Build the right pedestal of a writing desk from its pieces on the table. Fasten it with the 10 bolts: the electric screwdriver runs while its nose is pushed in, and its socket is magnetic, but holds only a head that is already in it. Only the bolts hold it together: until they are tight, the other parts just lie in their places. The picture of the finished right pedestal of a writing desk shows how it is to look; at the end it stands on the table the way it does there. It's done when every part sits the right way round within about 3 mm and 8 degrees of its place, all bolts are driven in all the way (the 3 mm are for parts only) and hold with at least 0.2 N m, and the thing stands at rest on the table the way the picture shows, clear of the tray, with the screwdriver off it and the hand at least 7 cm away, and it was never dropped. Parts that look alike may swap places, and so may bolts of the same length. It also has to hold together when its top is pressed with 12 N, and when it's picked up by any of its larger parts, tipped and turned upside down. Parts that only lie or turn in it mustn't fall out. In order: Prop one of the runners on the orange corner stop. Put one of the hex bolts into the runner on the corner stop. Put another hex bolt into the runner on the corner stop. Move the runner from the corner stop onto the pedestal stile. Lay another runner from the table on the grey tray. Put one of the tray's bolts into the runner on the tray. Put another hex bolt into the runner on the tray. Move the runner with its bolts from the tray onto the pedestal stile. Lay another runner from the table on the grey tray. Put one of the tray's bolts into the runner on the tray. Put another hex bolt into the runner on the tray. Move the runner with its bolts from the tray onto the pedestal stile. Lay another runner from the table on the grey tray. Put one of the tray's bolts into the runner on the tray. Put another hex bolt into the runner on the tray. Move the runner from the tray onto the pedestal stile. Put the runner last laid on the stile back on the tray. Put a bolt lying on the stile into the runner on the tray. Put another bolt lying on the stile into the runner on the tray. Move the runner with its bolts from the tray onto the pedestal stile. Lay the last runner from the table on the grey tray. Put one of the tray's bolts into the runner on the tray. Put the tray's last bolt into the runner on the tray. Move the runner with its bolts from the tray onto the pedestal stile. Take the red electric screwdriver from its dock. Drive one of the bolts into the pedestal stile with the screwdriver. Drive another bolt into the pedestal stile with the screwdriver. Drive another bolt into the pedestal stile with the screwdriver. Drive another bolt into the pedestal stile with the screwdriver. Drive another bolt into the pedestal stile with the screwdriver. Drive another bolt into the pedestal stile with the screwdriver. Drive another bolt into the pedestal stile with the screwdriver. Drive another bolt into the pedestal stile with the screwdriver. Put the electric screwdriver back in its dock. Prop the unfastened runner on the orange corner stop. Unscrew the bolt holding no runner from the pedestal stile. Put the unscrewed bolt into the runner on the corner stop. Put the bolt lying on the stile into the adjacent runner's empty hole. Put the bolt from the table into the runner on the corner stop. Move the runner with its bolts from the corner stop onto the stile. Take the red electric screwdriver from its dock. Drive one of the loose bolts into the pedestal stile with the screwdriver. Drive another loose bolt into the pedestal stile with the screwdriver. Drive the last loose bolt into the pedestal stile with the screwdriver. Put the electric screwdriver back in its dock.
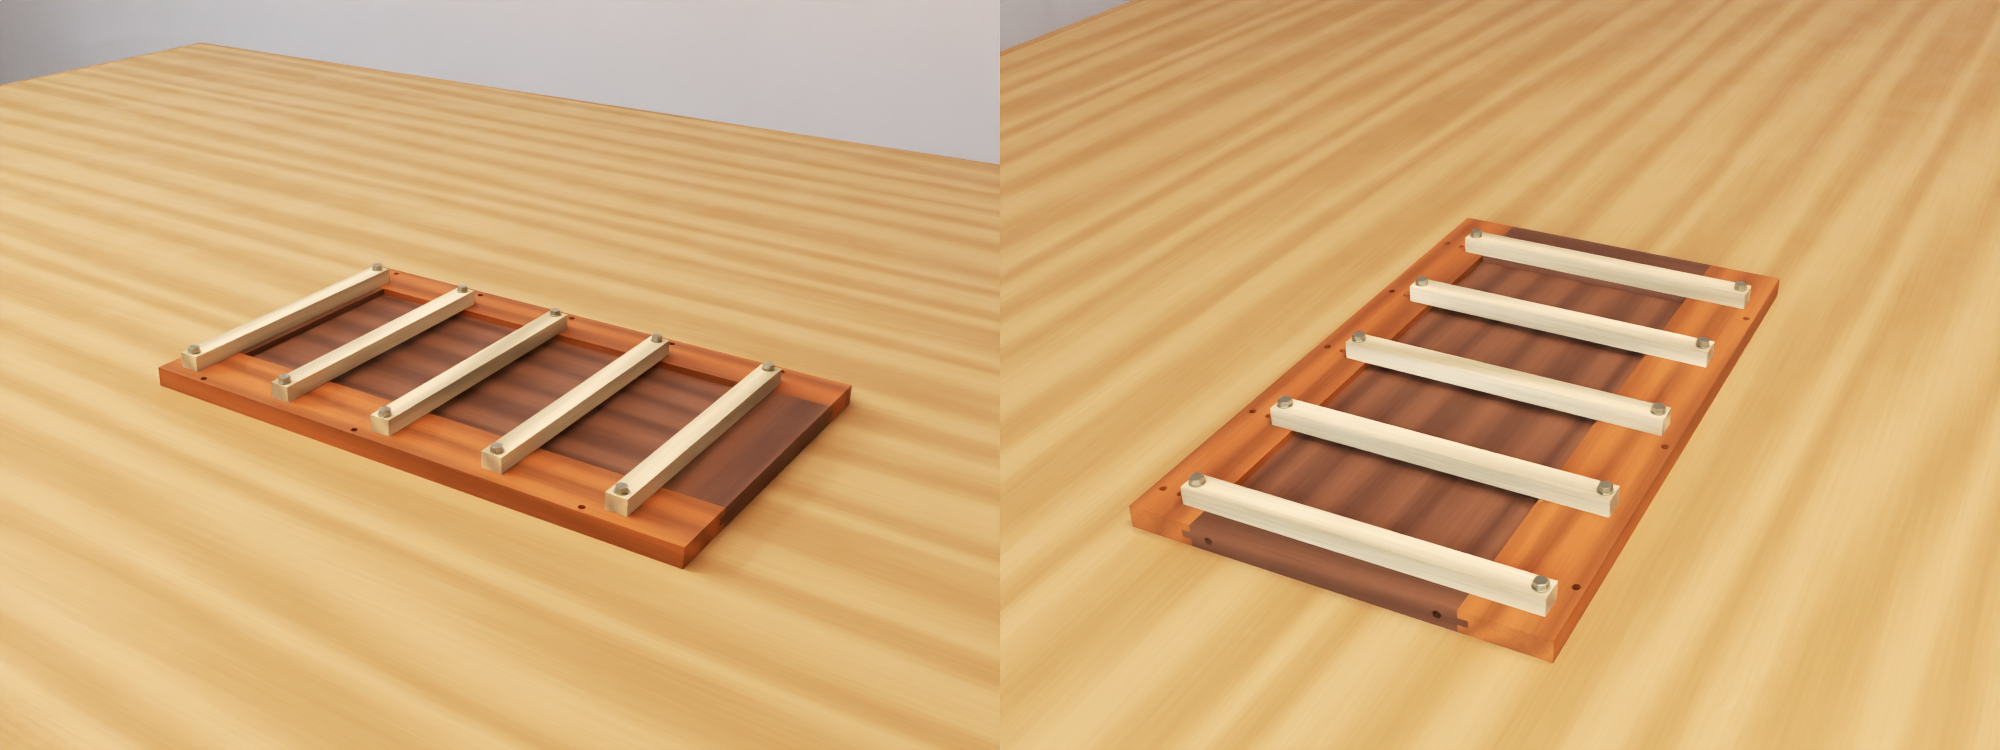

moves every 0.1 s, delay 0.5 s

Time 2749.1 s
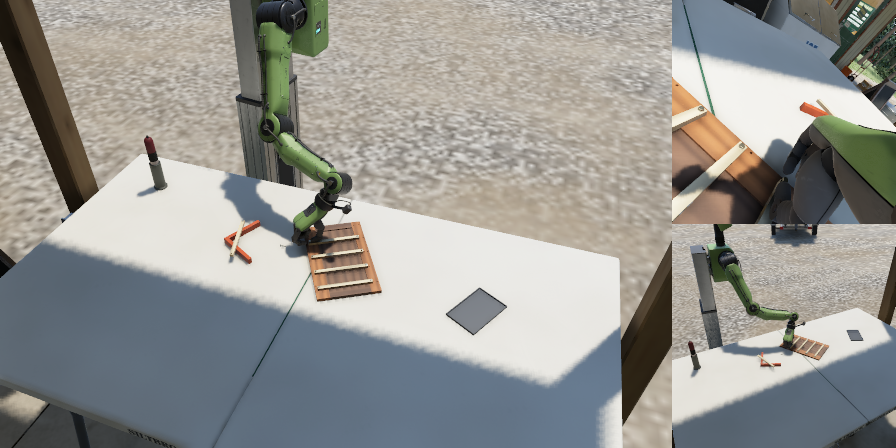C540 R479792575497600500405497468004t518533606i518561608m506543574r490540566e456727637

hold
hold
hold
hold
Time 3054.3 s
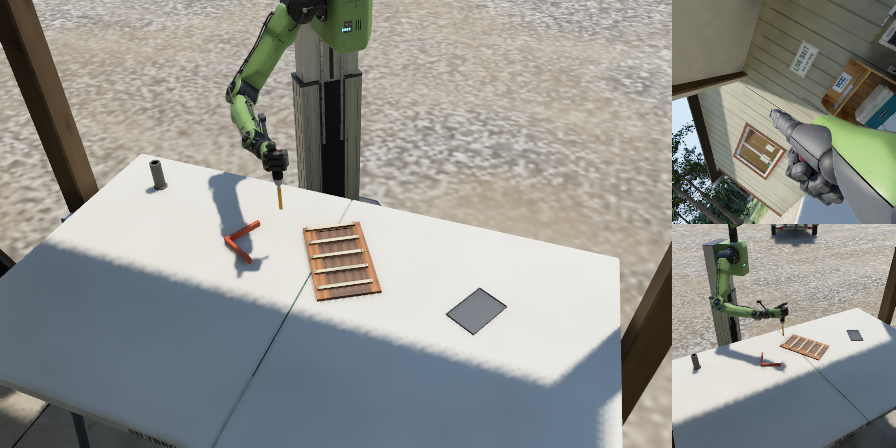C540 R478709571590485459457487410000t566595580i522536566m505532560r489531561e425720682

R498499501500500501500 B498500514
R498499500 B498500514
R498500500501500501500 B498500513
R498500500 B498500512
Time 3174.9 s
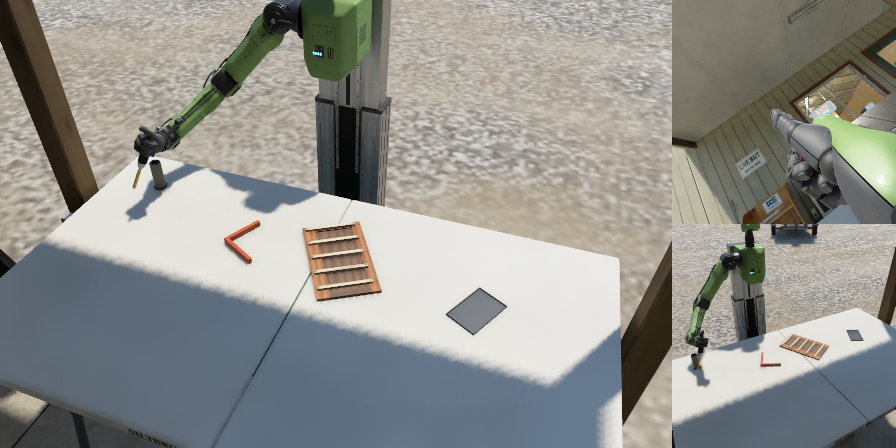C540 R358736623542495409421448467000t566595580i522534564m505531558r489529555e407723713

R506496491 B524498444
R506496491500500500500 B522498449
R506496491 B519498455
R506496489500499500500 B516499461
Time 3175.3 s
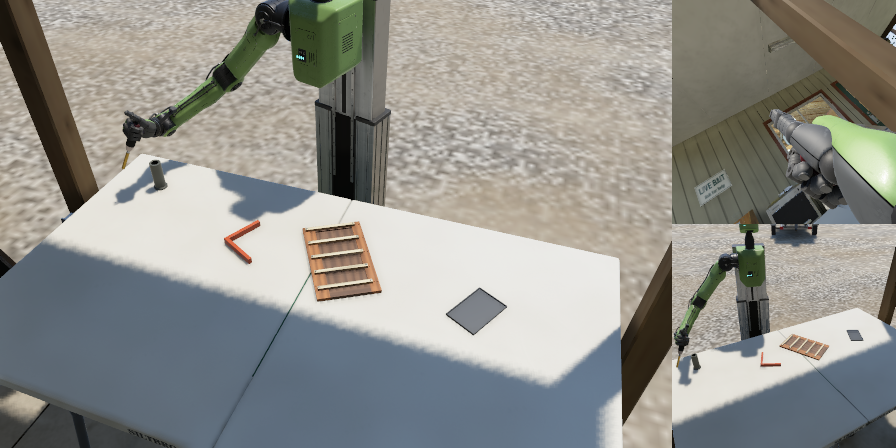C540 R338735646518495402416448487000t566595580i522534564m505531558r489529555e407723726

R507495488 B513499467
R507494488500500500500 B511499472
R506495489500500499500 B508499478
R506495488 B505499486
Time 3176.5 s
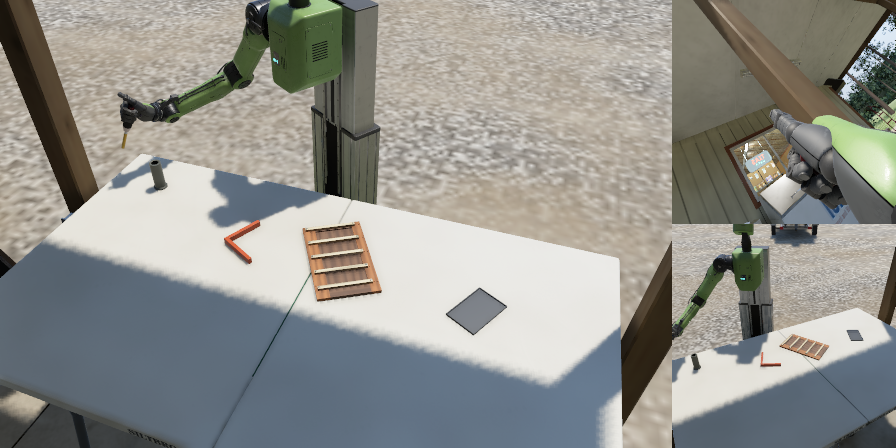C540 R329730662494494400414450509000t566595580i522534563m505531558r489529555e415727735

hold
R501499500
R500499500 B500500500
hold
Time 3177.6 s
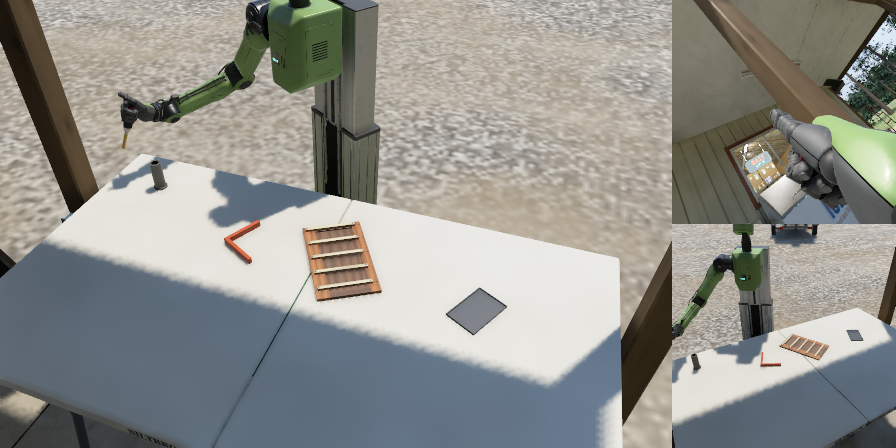C540 R329730661493493400414450509000t566595580i522534563m505531558r489529555e415727735

R519481473499499486500
R514485475497502485500
R509489479497503485500
R507492483496504484500
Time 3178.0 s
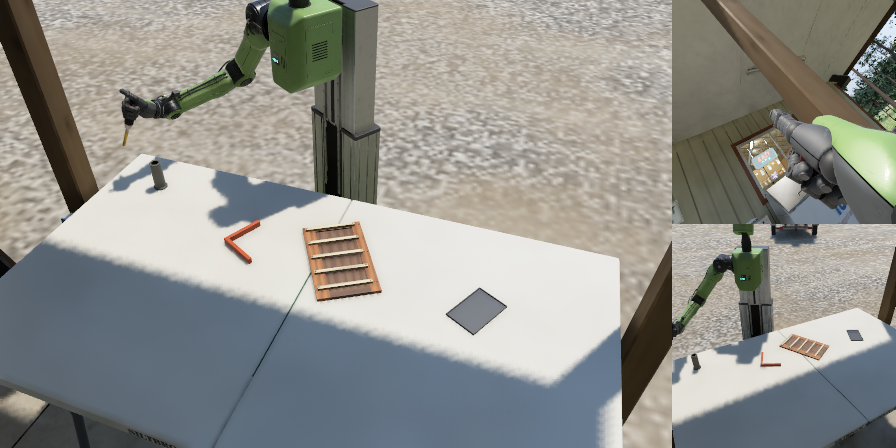C540 R335723658500495400413450503000t566595580i522534563m505531558r489529555e417725741

R505495486496504485500
R504499490497504489500
R502503493498503493500
R501508497499502496500
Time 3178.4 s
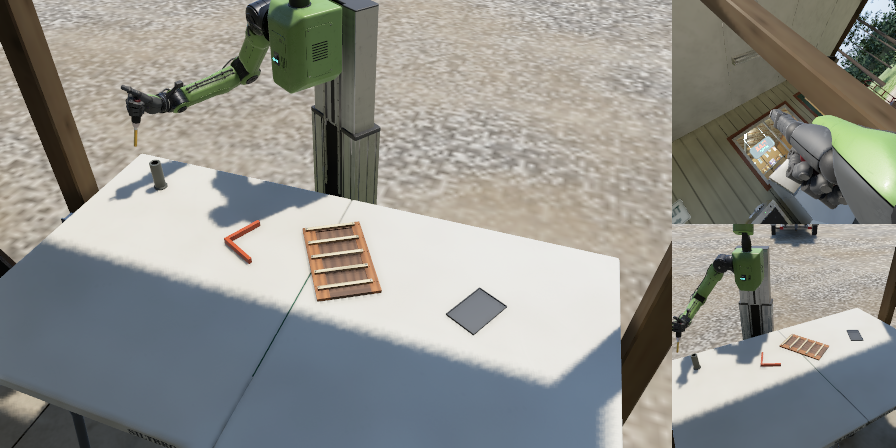C540 R342716647499492400405469504000t566595580i522534563m505531558r489529555e422727740

R500512500500501499500
R500513501501501500500
R500511500501501500500
hold
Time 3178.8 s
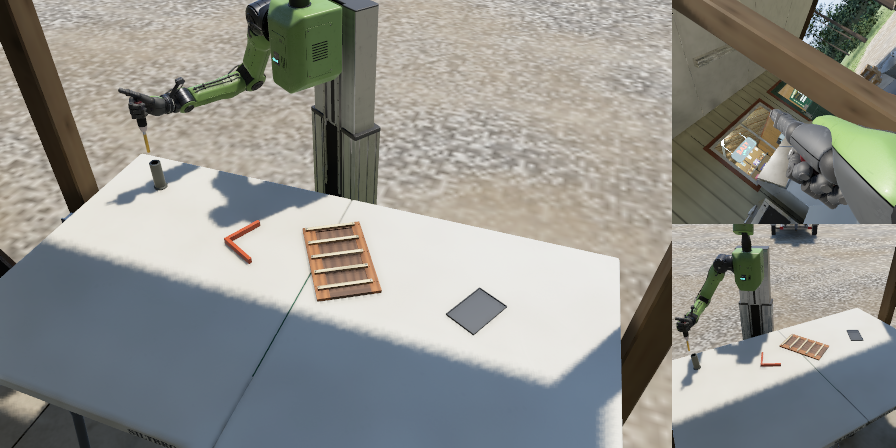C540 R344715642491487401401489511000t566595580i522534563m505531558r489529555e426731736

R500501500
hold
hold
hold
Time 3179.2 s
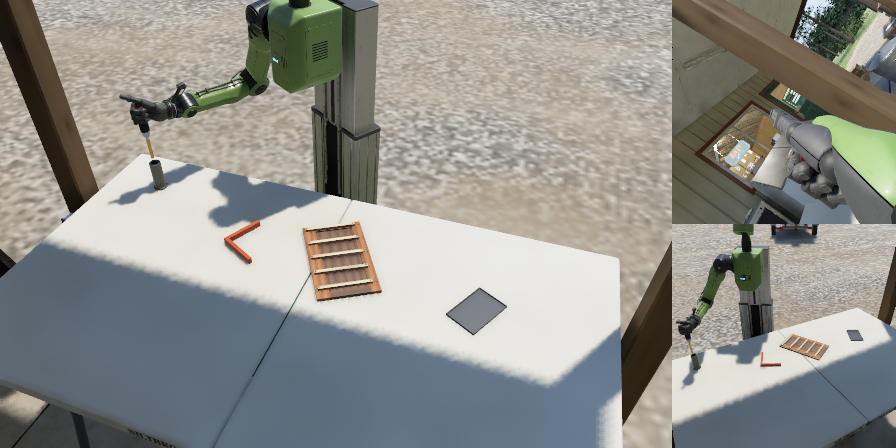C540 R344720642488486402401491514000t566595580i522534563m505531558r489529555e429733733

hold
hold
hold
hold
hold
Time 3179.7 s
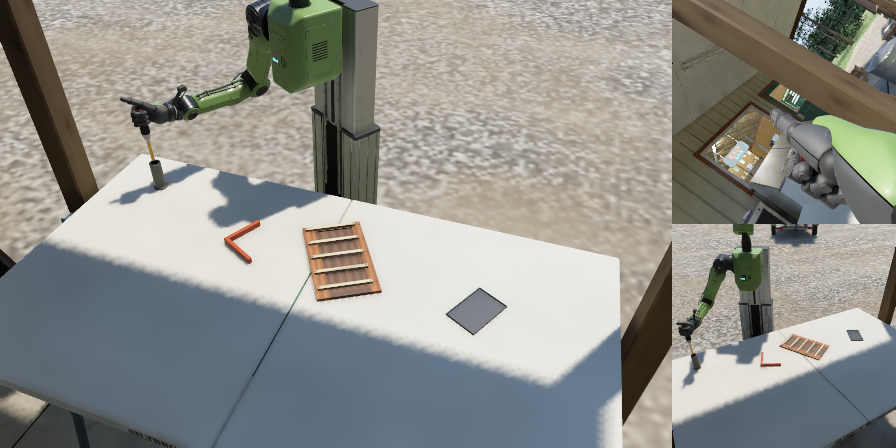C540 R344721642487486402401491514000t566595580i522534563m505531558r489529555e429734733

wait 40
R502500500500500500500
R504500499499499501500
R505501499
hold
R501499500
hold
hold
hold
R500500500500500500500
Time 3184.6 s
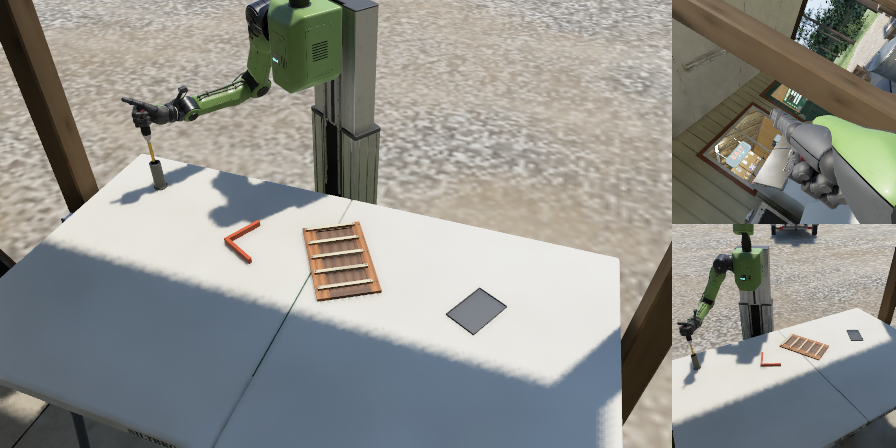C540 R345721641488485402401491513000t566595580i522534563m505531558r489529555e430734732

R500504500
R500509500500501500500
R499514500
R499517500501502500500
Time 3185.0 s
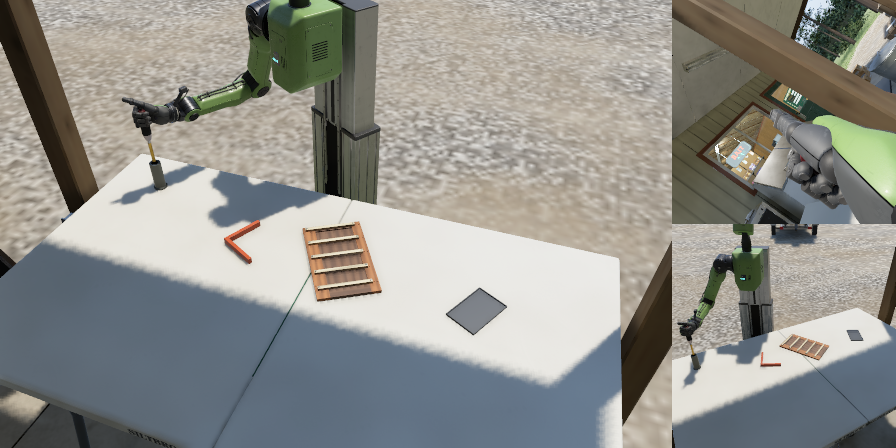C540 R345721641488485402401491513000t566595580i522534563m505531558r489529555e430734732

R499520500501502500500
R499520500500502500500
R499521500501502500500
R499521500501502500500
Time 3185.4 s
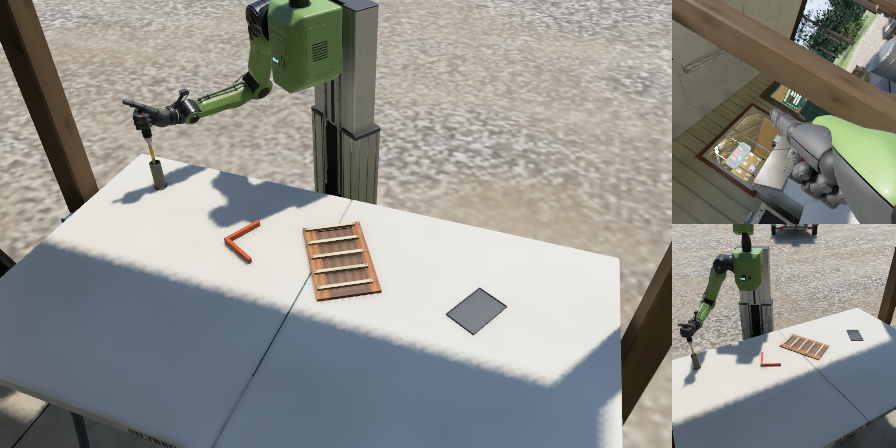C540 R344725642487484402402491515000t566595580i522534563m505531558r489529555e431735730

R500521500501502500500
R501520500501502500500
R501517500
R501513501500501500500
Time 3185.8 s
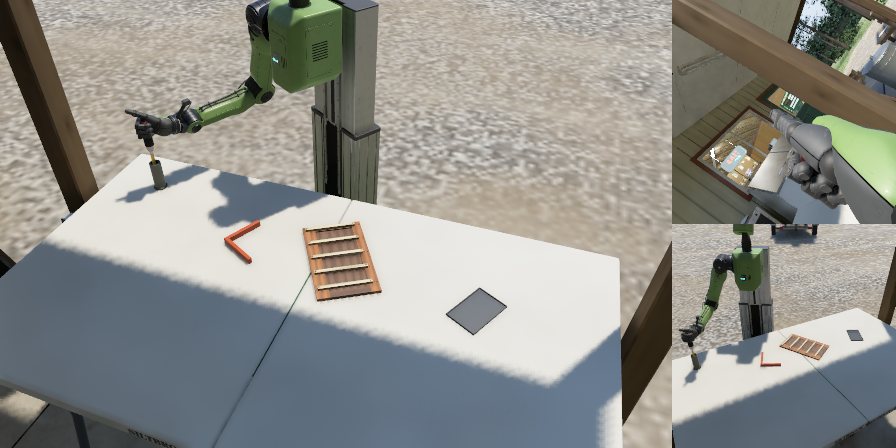C540 R344734642483484403402491518000t566595580i522534563m505531558r489529555e434738726

R500507501
R500502500
hold
hold
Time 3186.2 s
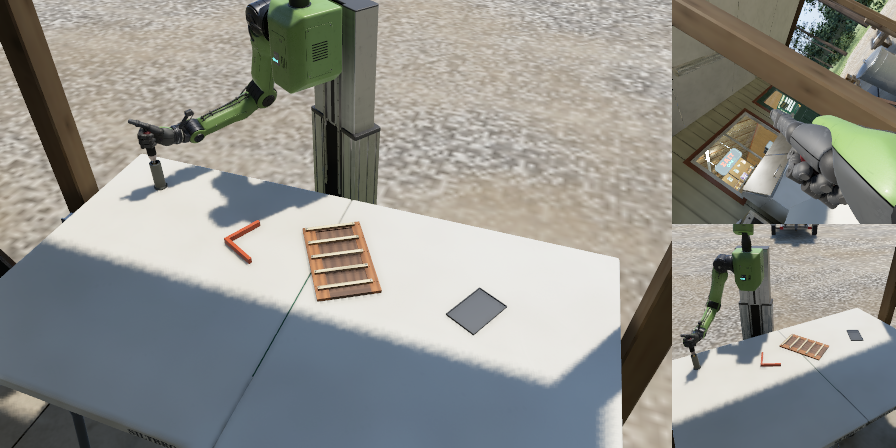C540 R344743642481484403403490521000t566595580i522534563m505531558r489529555e436740722

hold
hold
R500500501
R500501500
R500502500
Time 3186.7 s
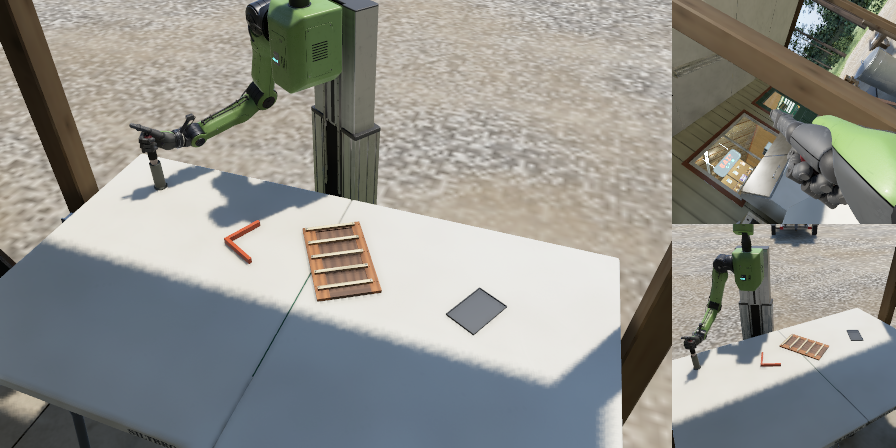C540 R344745642480484403403491522000t566595580i522534563m505531558r489529555e436740720

R501502500
R501501500
R500501500
R500501500501500500500
R500502500
R500502501
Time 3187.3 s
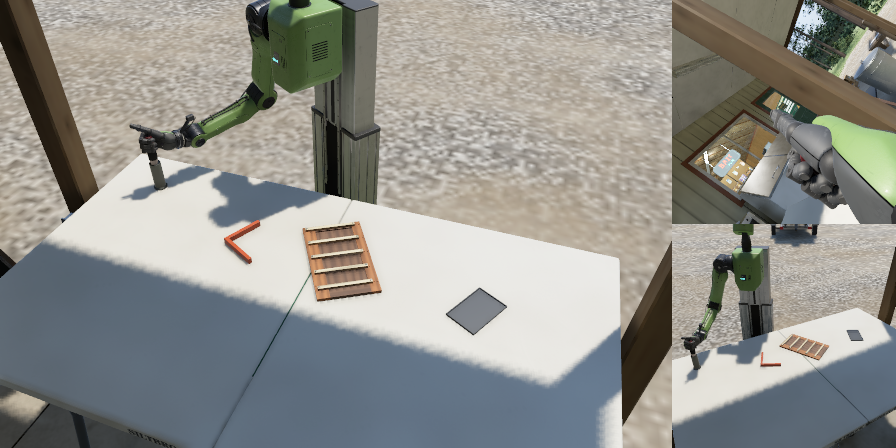C540 R343746642480484403403491522000t566595580i522534563m505531558r489529555e436740720

R500500500
hold
hold
hold
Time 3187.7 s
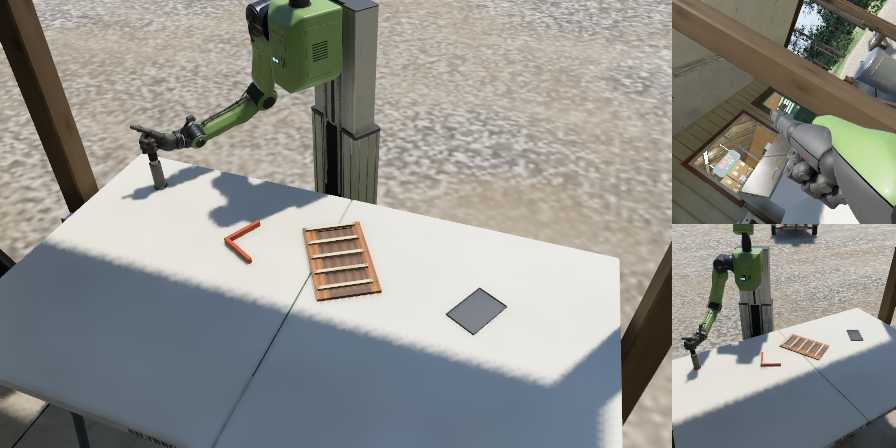C540 R343746642480484403403491522000t566595580i522534563m505531558r489529555e436740720

hold
hold
hold
R500500501500500500500t500499500i500502495m500504496
Rt500499501i499498505m500501499r500502497
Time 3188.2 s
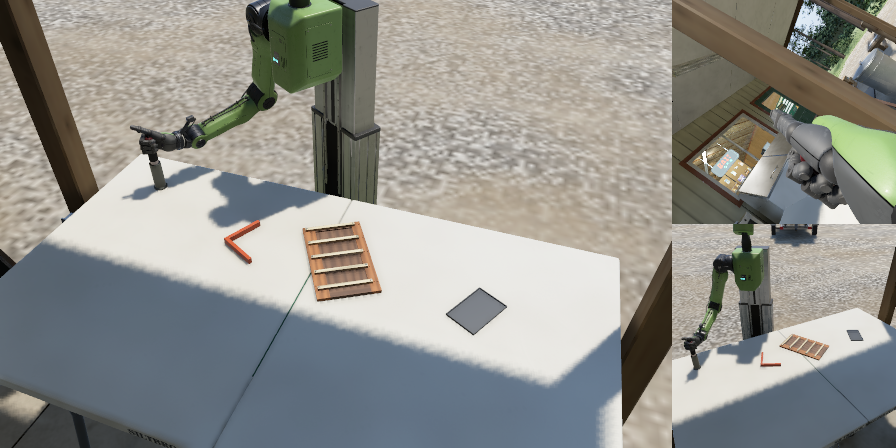C540 R343746642479484403403491522000t566595580i522534563m505531558r489529555e436740720

Ri499514541m500502531r501498510
Rt502496504i503563557m500538567r501513549
Rt503494506i511608525m500600557r496563566
Rt503494505i512593493m501618513r487618526
Ri508547476m501589472r488605489
Ri503512487
Ri502505494r498514485
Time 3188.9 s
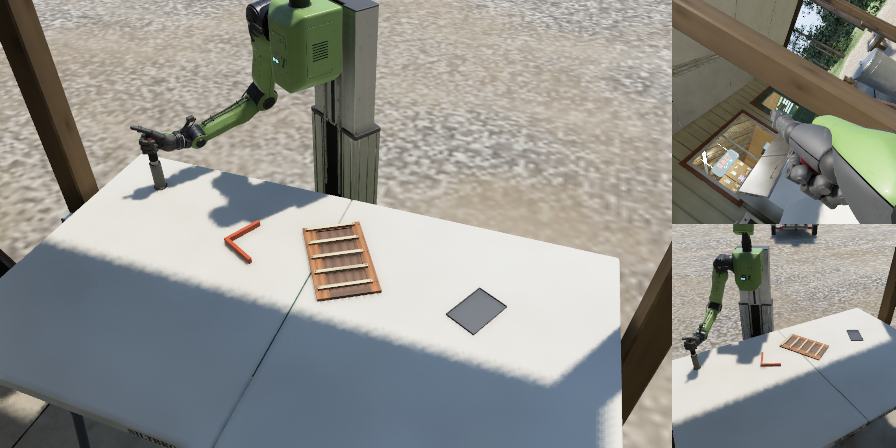C540 R343747642479484403403491522000t566594581i520537590m505529576r489527561e436740720

hold
R500500500i501505494
R498500506499499500500i500503496r500501499
R496500512499498500500
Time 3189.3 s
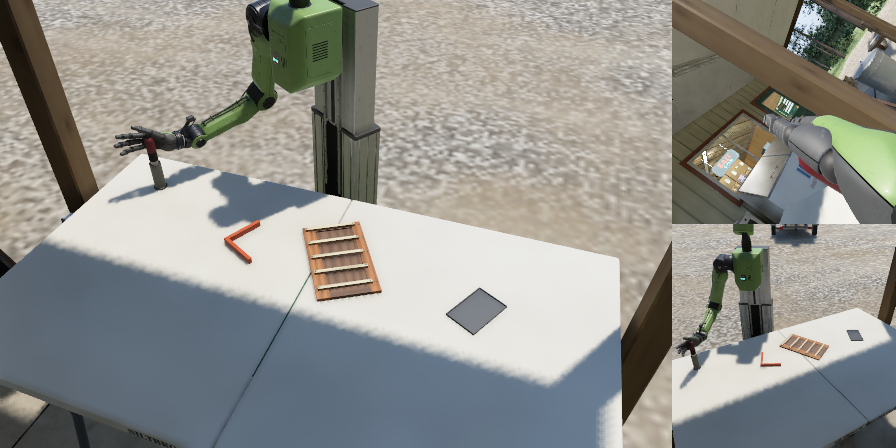C540 R343747642480485403403490522043t569588586i533640601m506652604r478641602e436740720

R493500520500497500500
R491500526500496500500
R490500528500496500500
R491501526500496500500
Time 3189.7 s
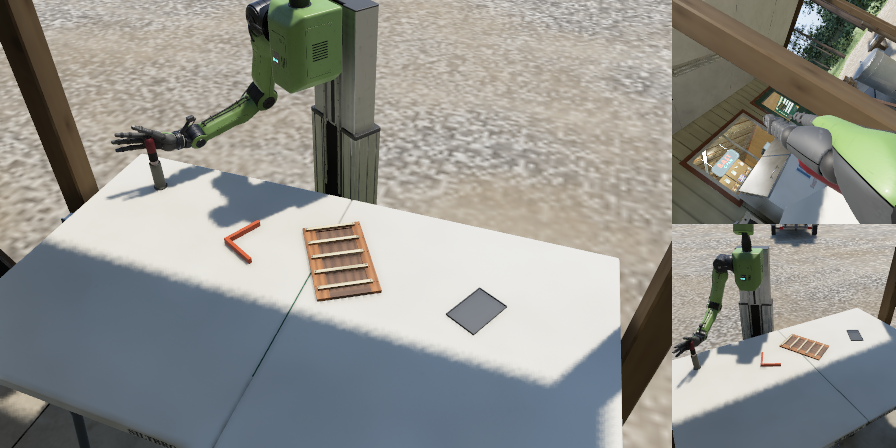C540 R343747642480484403403491522048t569588586i534645595m506657598r477647594e435740721

R493500520500497500500
R496500513500498500500
R498500506
hold
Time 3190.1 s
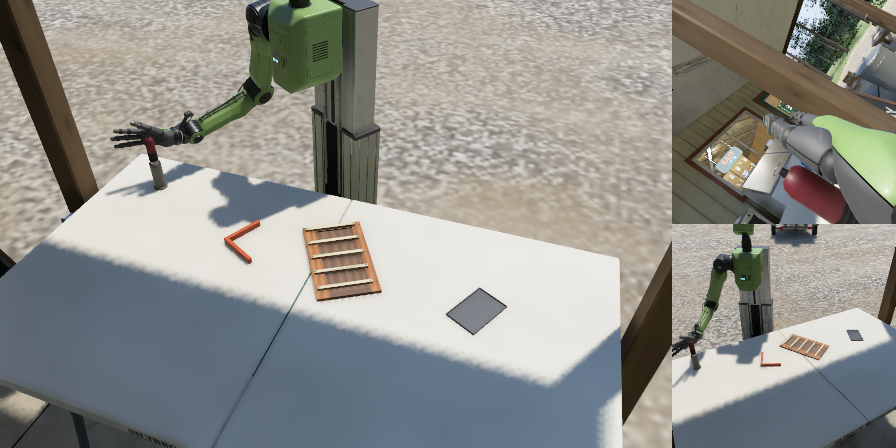C540 R340747652485484402402491517049t569588586i534645594m506657598r477648593e430736729

R500500500
hold
hold
hold
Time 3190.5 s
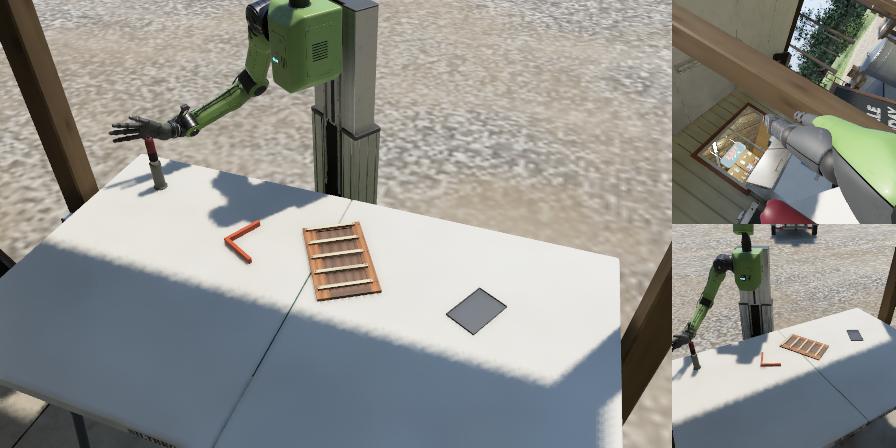C540 R338747660489484402401491513049t569588586i534645594m506657598r477648593e427733733

hold
hold
hold
hold
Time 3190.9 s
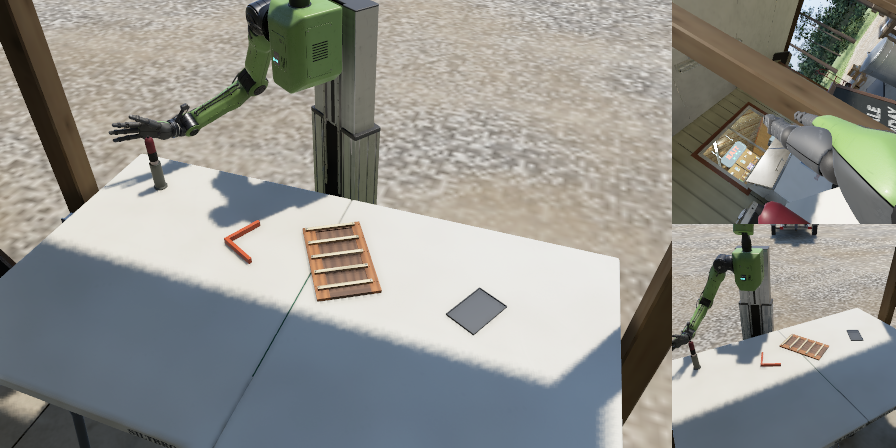C540 R338747660489484402401490513049t569588586i534645594m506657598r477648593e427733733

hold
hold
hold
hold
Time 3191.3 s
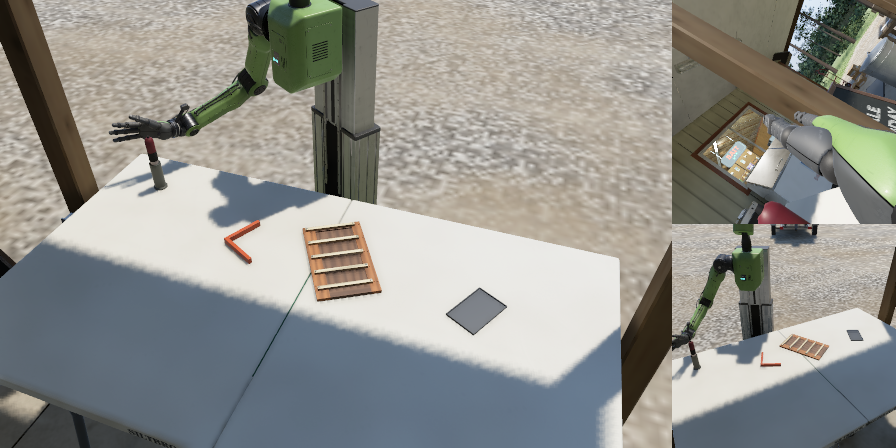C540 R338747660489484402401490513049t569588586i534645594m506657598r477648593e427733733

done
